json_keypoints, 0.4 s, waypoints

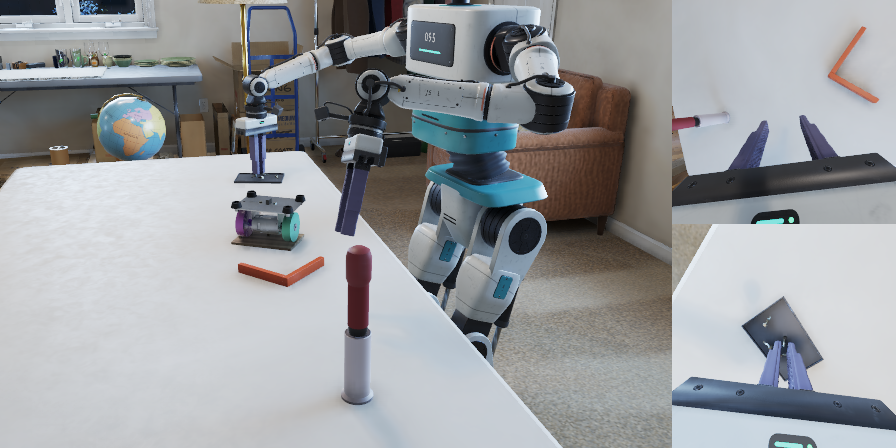R 441 -510 31, 0 0 -100, 91 41 0, 12. L 534 382 157, 31 20 -93, -23 -93 -28, 58. Base. Camera 981 1400 572, -36 -87 -34, -92 39 0
{"right": {"points": [440.7, -510.4, 151.3, 426.2, -516.7, 31.3, 455.6, -503.5, 31.3]}, "left": {"points": [497.7, 357.2, 268.8, 525.5, 345.3, 146.3, 543.4, 418.1, 168.2]}, "base": [0.0, 0.0, 0.000]}

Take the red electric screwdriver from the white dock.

{"right": {"points": [440.8, -510.4, 150.7, 426.2, -516.8, 30.6, 455.5, -503.6, 30.7]}, "left": {"points": [499.4, 448.0, 268.5, 551.2, 441.0, 153.7, 539.6, 516.4, 170.4]}, "base": [-0.1, -0.1, 0.000]}
